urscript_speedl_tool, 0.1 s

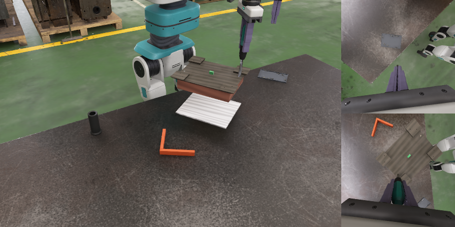R 285 485 1096, 0 100 0, -16 0 99, 27. L 539 540 1555, 0 100 1, -99 0 16, 2. Base. Camera 802, 0 59 81, 100 0 0

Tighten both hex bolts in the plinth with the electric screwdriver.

speedl(in_tool([0.004, 0.005, -0.050, -0.01, -0.02, 0.00]), a=5) # right
rq_move(222) # right
speedl(in_tool([0.000, 0.000, 0.000, 0.00, 0.00, 0.00]), a=5) # left
rq_move(255) # left
set_base([0.000, 0.000, 0.00])
